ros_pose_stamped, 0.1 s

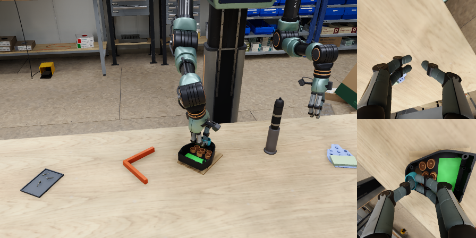R 512 -246 70, -27 25 -93, 65 -66 -36, 0, tips 0 -10 146, 12 4 145, -12 5 146. L 423 234 90, 18 0 -98, -65 75 -12, 20, tips 0 19 145, 12 -18 146, -12 -18 146. Base. Camera 1406 -475 720, -84 13 -52, 15 99 0
right_pose: {position: {x: 0.5117, y: -0.2456, z: 0.0697}, orientation: {x: -0.909, y: -0.373, z: 0.078, w: 0.168}}
right_gripper: {position: 0.0000}
right_thumb: {thumb_x: 0.0000, thumb_y: -0.0102, thumb_z: 0.1458}
right_index: {index_x: 0.0115, index_y: 0.0043, index_z: 0.1454}
right_middle: {middle_x: -0.0115, middle_y: 0.0046, middle_z: 0.1457}
left_pose: {position: {x: 0.4226, y: 0.2339, z: 0.0895}, orientation: {x: -0.354, y: 0.931, z: -0.031, w: 0.086}}
left_gripper: {position: 0.0196}
left_thumb: {thumb_x: 0.0000, thumb_y: 0.0192, thumb_z: 0.1453}
left_index: {index_x: 0.0115, index_y: -0.0176, index_z: 0.1463}
left_middle: {middle_x: -0.0115, middle_y: -0.0176, middle_z: 0.1463}
base: {forward: 0.0000, left: 0.0000, turn_left: 0.000}

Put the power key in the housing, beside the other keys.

right_pose: {position: {x: 0.5131, y: -0.2448, z: 0.0544}, orientation: {x: -0.907, y: -0.372, z: 0.087, w: 0.177}}
right_thumb: {thumb_x: 0.0000, thumb_y: 0.0033, thumb_z: 0.1394}
right_index: {index_x: 0.0115, index_y: -0.0037, index_z: 0.1427}
right_middle: {middle_x: -0.0115, middle_y: -0.0022, middle_z: 0.1422}
left_pose: {position: {x: 0.4236, y: 0.2338, z: 0.0890}, orientation: {x: -0.354, y: 0.931, z: -0.031, w: 0.086}}
left_gripper: {position: 0.0198}
left_thumb: {thumb_x: 0.0000, thumb_y: 0.0187, thumb_z: 0.1454}
left_index: {index_x: 0.0115, index_y: -0.0172, index_z: 0.1462}
left_middle: {middle_x: -0.0115, middle_y: -0.0173, middle_z: 0.1462}
base: {forward: 0.0000, left: -0.0002, turn_left: 0.000}
